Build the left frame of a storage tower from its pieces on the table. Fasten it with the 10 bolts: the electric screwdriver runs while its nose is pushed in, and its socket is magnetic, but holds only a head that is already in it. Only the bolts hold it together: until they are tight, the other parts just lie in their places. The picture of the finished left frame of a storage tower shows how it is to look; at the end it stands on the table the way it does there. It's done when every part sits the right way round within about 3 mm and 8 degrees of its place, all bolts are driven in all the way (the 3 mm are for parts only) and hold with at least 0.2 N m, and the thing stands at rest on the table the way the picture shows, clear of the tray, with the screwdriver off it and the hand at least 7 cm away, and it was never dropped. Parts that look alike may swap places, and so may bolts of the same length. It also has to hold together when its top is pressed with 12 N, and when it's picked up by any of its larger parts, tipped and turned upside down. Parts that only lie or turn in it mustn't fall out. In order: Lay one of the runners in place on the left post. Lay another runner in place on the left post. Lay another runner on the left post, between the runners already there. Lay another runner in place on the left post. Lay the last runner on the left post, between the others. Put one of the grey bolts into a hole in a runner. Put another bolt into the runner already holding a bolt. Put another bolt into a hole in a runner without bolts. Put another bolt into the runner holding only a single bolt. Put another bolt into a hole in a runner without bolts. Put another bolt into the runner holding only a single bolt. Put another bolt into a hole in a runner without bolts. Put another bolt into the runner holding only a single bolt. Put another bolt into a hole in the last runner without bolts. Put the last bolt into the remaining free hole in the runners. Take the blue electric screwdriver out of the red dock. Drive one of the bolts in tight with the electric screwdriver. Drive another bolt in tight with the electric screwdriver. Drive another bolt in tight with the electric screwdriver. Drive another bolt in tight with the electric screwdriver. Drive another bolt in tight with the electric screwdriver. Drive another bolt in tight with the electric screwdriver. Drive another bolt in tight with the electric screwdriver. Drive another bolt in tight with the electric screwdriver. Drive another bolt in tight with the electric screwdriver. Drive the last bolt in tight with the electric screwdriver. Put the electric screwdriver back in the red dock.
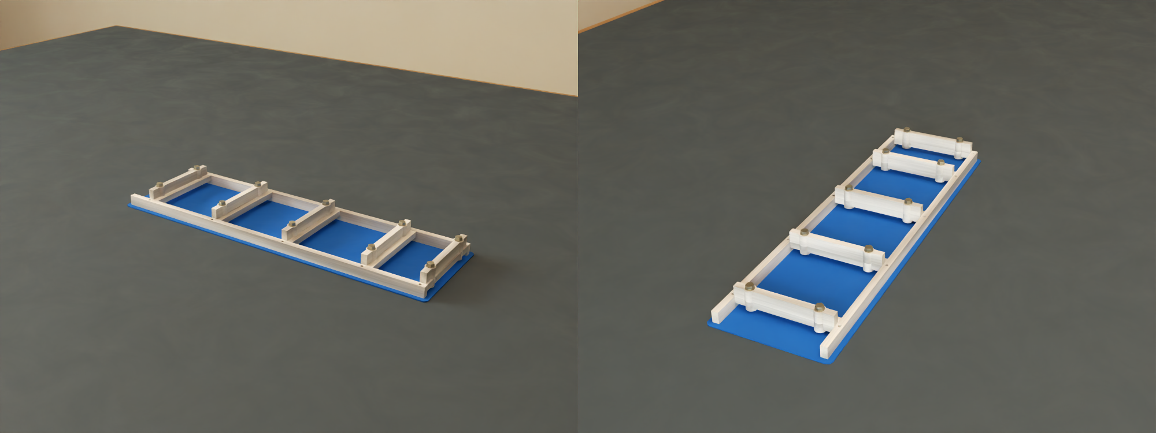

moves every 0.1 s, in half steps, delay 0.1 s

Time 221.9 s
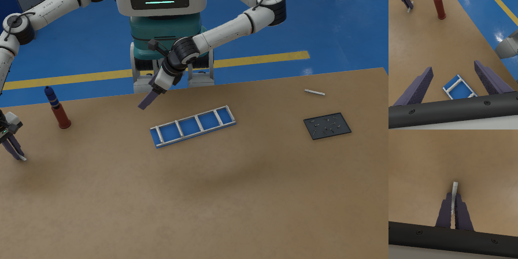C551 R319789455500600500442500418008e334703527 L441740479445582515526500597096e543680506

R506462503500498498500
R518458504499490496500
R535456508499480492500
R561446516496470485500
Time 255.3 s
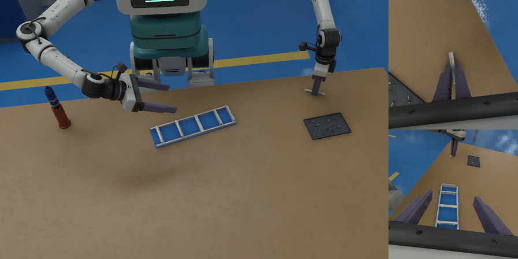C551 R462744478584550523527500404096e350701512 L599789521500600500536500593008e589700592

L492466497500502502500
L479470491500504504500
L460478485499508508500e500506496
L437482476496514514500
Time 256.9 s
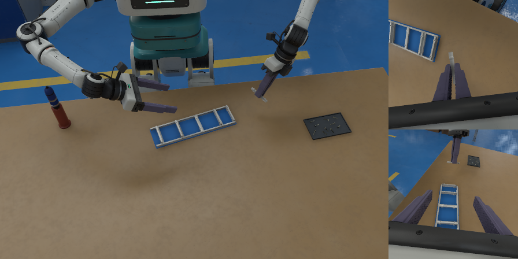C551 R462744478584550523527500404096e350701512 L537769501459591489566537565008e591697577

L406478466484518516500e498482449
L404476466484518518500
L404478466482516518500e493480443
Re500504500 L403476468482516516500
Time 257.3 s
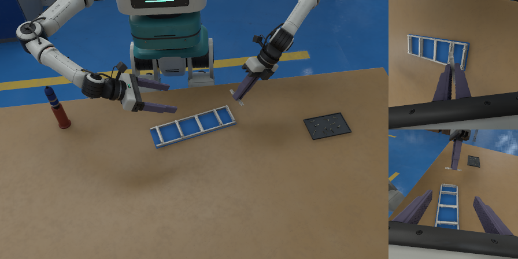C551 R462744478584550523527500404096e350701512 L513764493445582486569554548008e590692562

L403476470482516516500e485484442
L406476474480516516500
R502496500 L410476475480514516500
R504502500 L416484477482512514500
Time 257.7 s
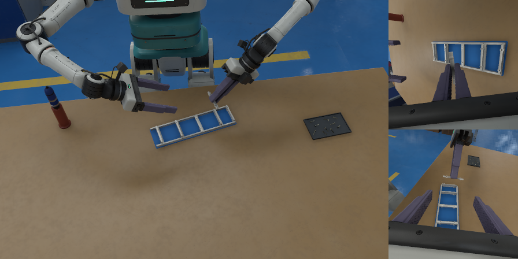C551 R462744478584550523527500404096e350701512 L494759487435574483567566533008e587690552

R510508501 L428486477484510512500e480496451
R519514506 L446486479487508510500
R531518510 L464488483491504507500
R541524513 L481494492496502503500
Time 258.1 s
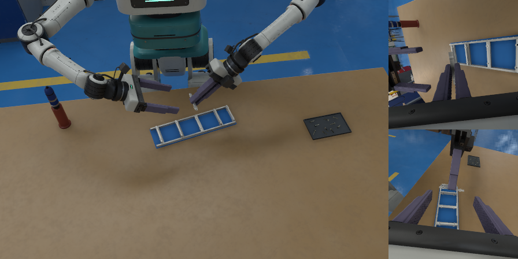C551 R465746478584550523527500404096e351702511 L478756483427566481563575519008e583690541

R543526511 L495498495
R537522511 L500500498
R529516510
R521512507 L500502498
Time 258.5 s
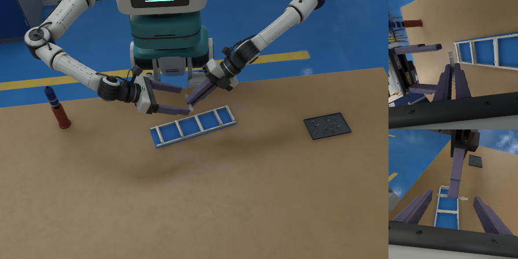C551 R474751481583550523527500404096e357705508 L476755481426564480562577517008e582690540

R514508504
R508506501 L500500500
hold
hold
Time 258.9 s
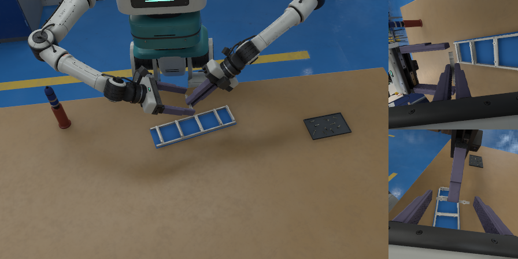C551 R477753482583550523527500404096e359706507 L476755481426564480562577517008e582690539

hold
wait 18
R500500502500500500477
hold
R500500500
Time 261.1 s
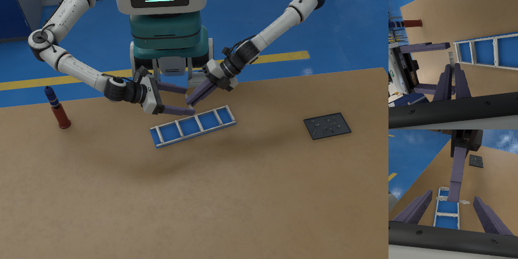C551 R477753482584550523527500404096e359706507 L476755481426564480562577517008e582690540

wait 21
L500500500500500500516
hold
hold
hold
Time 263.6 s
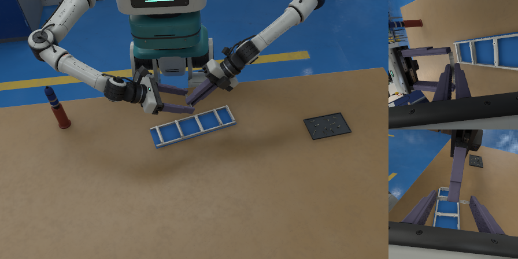C551 R477753482584550523526500404077e359706507 L476755481426564480562577517009e582690540

hold
hold
hold
L510492501
L524482505
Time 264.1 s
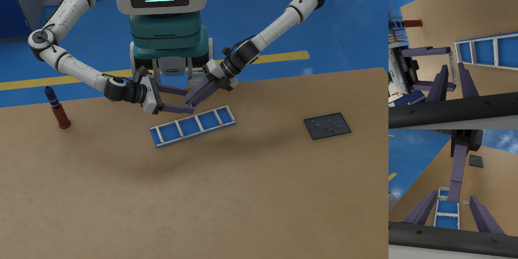C551 R477753482584550523527500404077e359706507 L476755481426564480562577517024e582690540

L543468509
L561460512
R500504500500500502500 L573464511
R500508500497500506500 L579474510
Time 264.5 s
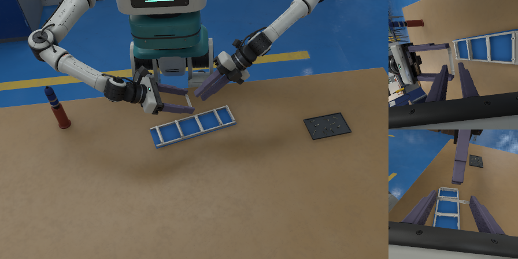C551 R477753482583550523527500404077e359706507 L487748483426564480562577517024e586690549

R506522501494500517500 L584480508
R512538503490498529500 L580482506
R519556506487496543500 L556488503
R521572509483496552500 L528494502500500500500
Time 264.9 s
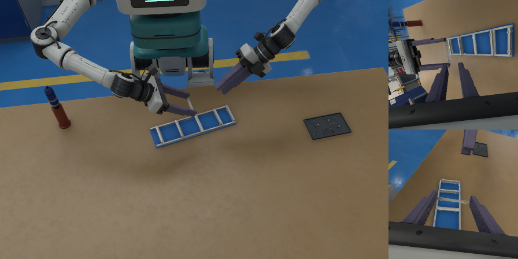C551 R479760482574564521528500404077e363701505 L504743485426564480562577517024e590692563

R521574513481494556500 L510500501
R517568512481494552500e625432487 L504500500
R511558507485496540500 L504500500e500502500
R507548505490498529500
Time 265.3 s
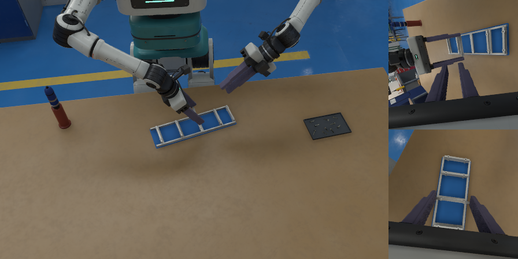C551 R483775485542590514532500405077e387686499 L507743485426564480562577517024e590694565

R506538503496500516500
R502532502 L500502500
R500522502
R502514502
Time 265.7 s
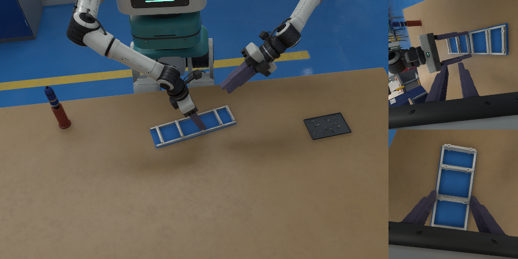C551 R484783486533594512532501405077e399685499 L507743485426564480562577517024e590693565

R502510500
R502508498
hold
R502504500
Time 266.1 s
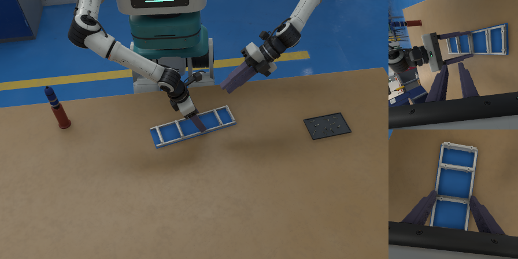C551 R484785486533594512532501405077e399687499 L507743485426564480562577517024e590693565

hold
R498502500
R498502500
hold
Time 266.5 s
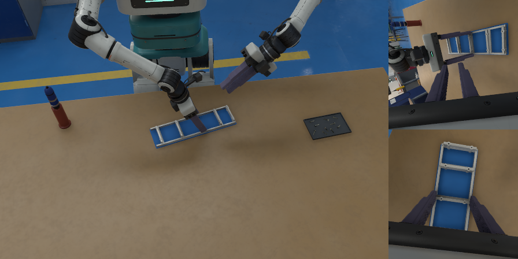C551 R484786486533594512533500405077e399687499 L507743485426564480562577517024e590693565

R500502502500500502500
hold
hold
hold
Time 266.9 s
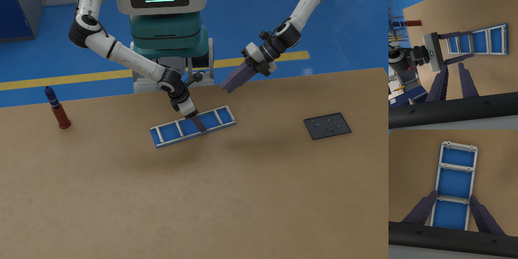C551 R484786486533594511533500405077e400687499 L507743485426564480562577517024e590693565

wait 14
R500502500500500500514
R500502500500500500513
hold
hold
hold
hold
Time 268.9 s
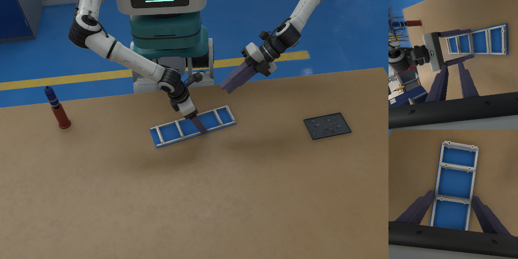C551 R484786486532594511533500405090e400687499 L507743485426564480562577517024e590693565

hold
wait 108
R500496500 L502502500
R500488500 L506504499500500498500
R500478500 L520510499501498494500
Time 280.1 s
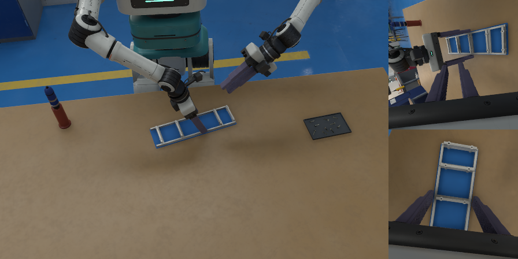C551 R484786486533594511533500405090e400687499 L507743485426564480562577517024e590693565

R498466498 L540518499503498488500
R493454495500502498500 L565528498506496485503
R485446490499506494500 L587536495507494479500
R474434483497510490505 L597540494507494475497
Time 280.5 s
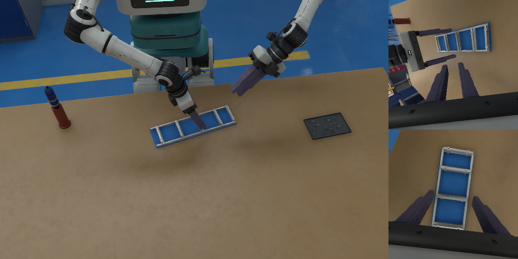C551 R483777485534593511531499405090e397682499 L518748484433572480569570521026e591693567

R463418475498514486500 L596542494507494475500
R459406473498518482504 L594542492507494473492
R457400474496520481500 L594542492507492473500
R455406476496520481500 L592542491507492473500
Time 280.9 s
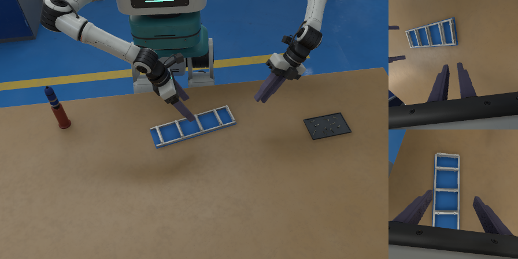C551 R475758480546589503519494402095e381673502 L540757482449584481580554528019e591694568

R454418478499518480500 L592542493507492473500
R454434480501518480504e419488538 L594542492507494473500
R453448486499518480500 L594540490505494472500e498494484
R455462492499518480507 L596540492505492472496
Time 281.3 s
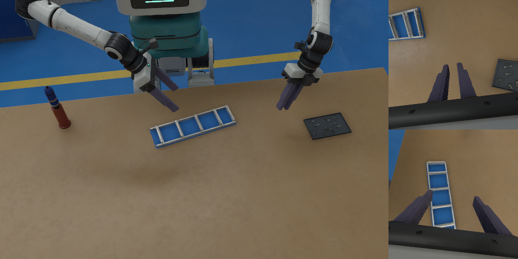C551 R465741475558581493503490401094e362667510 L560766481468593484587536534019e591694566

R454480498499516478500 L594542492505492472500
R453502504501516478500 L592544489505492472495
R452514510501516478500 L595540486505492472500e495496473
R451530518501516478504e431546550 L590538487503492474500
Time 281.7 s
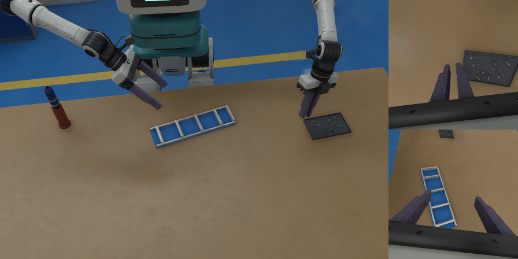C551 R453739476571568483486489402101e342671522 L584776478491599487590514542014e589693559

R452546528501516476500 L580536490503492476500e493498473
R454558532503516476500e439566555 L565534494502494482500
R454566532501514476500 L541528497501498488500e496494481
R456574531503512478504 L522530503501498492500
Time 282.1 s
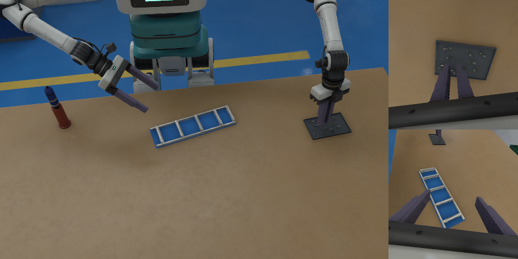C551 R444749481579556475474493404105e331680531 L597783477503599489589502545014e588694556

R464560528502510482500 L506518497
R470558527502508486500 L501520504
R475550523501506488500 L500514500
R473546521501506490500e484558550 L500510502
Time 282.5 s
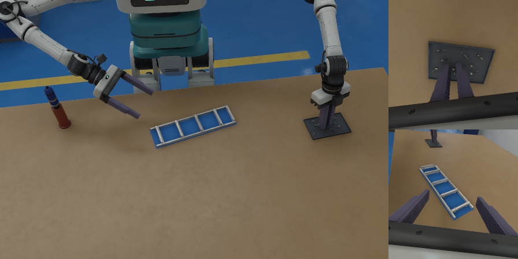C551 R436762487583546469466498406109e323699544 L599787477506599489589500546014e588694554

R480534514501504492500 L500506502e500500498
R491516505 L502504502
R498506502 L500502498
R502506502
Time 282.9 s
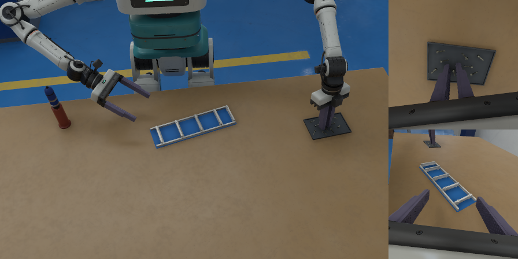C551 R433768490585542467464500407109e321707552 L599789477506599489589500546014e588694554

hold
L498500502
L500502502
hold
